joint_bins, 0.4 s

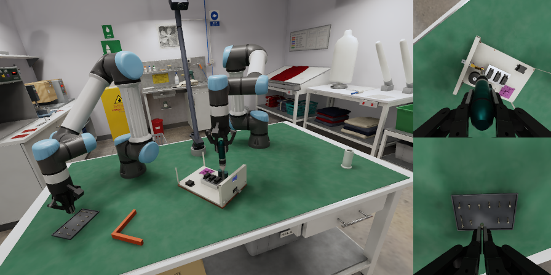R joints -50 0 134 134 96 74, 389 -640 838, -8 -6 -100, 82 -57 -3, 2. L joints 33 9 97 107 90 1, 441 8 991, 0 0 -100, -54 -84 0, 30. Camera 1167 -251 1360, -89 24 -38, 29 95 -8

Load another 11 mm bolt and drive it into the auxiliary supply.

119 108 132 92 92 111 0 128 128 128 128 128 128 59
